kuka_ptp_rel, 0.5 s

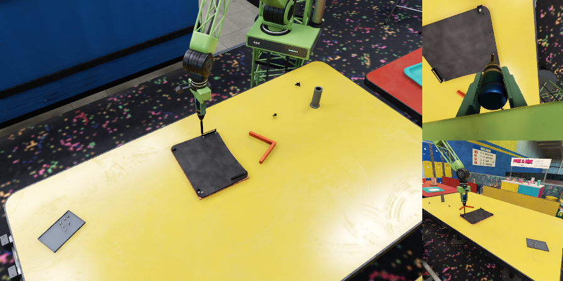R joints 5 40 100 -1 39 34, 869 -67 942, 1 -1 -100, -61 -79 0, 36. Torso joints 630. Base. Camera 1854 472 1971, -61 -31 -73, -42 91 -3

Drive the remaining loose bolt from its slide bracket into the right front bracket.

PTP_REL {A1 -0.18, A2 0.62, A3 0.76, A4 -0.02, A5 -1.38, A6 0.21}
GRIP(0.0)
